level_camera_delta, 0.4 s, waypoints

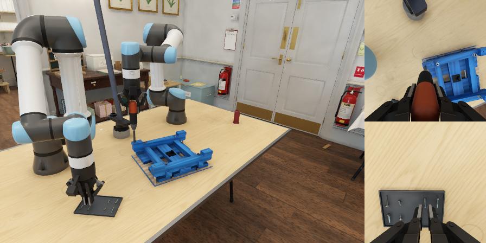R -316 575 645, 0 100 1, -100 0 6, 10. L -218 360 1005, 0 100 1, 96 0 30, 36. Camera 624, 1 38 92, 100 -4 0

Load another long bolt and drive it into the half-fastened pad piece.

R500514501500497500500 L500505500500500500465
